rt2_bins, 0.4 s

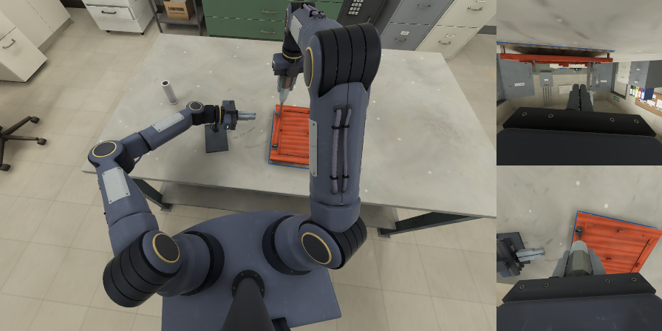R 586 -237 196, 1 0 -100, -1 -100 0, 34. L 557 -111 94, -2 -98 -21, 100 -4 7, 2. Base. Camera 36 -10 689, 45 -7 -89, -16 -99 0

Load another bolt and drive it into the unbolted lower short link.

0 128 128 128 128 128 128 253 129 125 129 123 140 131 254 128 128 128
